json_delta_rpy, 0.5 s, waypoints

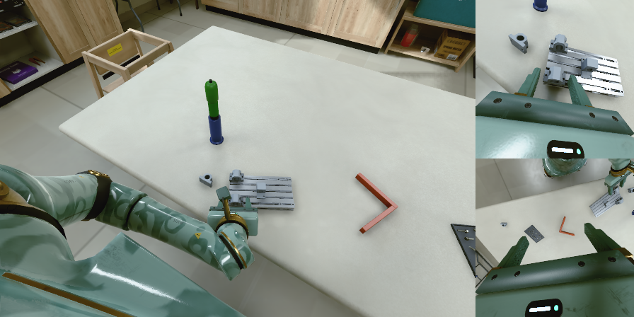R 369 -183 467, 1 0 -100, 0 100 0, 110. L 382 190 35, 71 37 -60, 46 -89 0, 55. Base. Camera 132 38 603, 53 31 -79, 50 -87 0

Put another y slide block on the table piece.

{"right": {"position": {"x": 0.0, "y": 0.0, "z": 0.1}}, "left": {"position": {"x": 0.2, "y": 0.9, "z": 10.1}, "rotation": {"roll": -0.1, "pitch": 0.0, "yaw": 0.0}, "grip": 0.49}, "base": {"forward": -0.1, "left": 0.0, "turn_left": 0.0}}
